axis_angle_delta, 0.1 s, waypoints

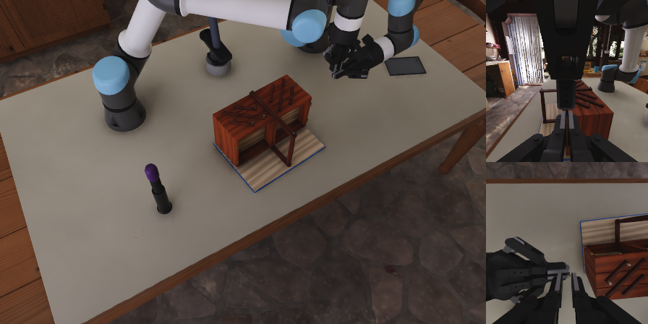R 437 197 276, 0 0 -100, 0 -100 0, 13. L 436 219 229, 0 -99 -13, -100 0 0, 2. Camera 1093 -509 1119, -48 27 -83, 49 87 0

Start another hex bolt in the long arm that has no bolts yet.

right position: -0.1 -0.2 -0.6
left position: 0.0 0.0 0.0; rotation: 0.37 -0.21 -0.90 0.2; gripper: 0.0
